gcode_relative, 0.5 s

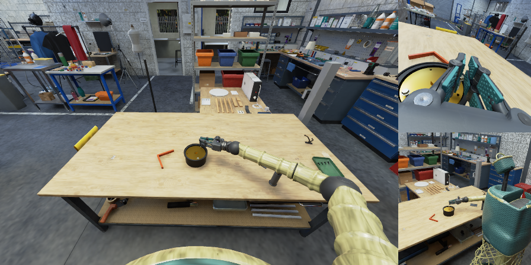R 877 0 153, 41 90 -13, 91 -42 0, 9. Base. Camera 137 2 806, 79 2 -61, 3 -100 0

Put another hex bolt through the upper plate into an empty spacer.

G91 G1 X5.8 Y-3.2 Z-13.8 A0.0 B0.0 C0.0 S5.2
